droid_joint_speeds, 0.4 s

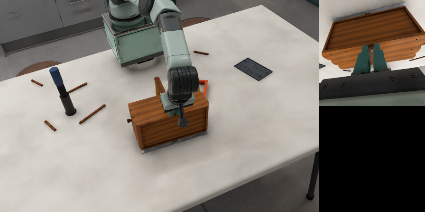R joints -5 72 -29 40 25 95 172, 582 -70 186, -40 2 -91, -9 -100 2, 13. Camera 1240 -337 920, -67 22 -70, 39 92 -8

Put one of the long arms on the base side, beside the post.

[-0.23, -0.70, -0.05, 1.33, -0.38, -0.84, -1.10, 0.51]
